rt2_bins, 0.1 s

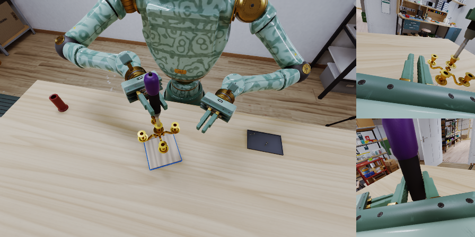R 549 15 315, 72 69 -1, 69 -72 1, 29. L 523 146 216, 90 -42 -11, -42 -91 0, 9. Base. Camera 827 130 690, -56 -12 -82, -21 98 0

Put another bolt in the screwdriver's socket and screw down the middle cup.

0 128 128 128 128 128 128 252 128 128 128 128 128 128 233 128 128 128
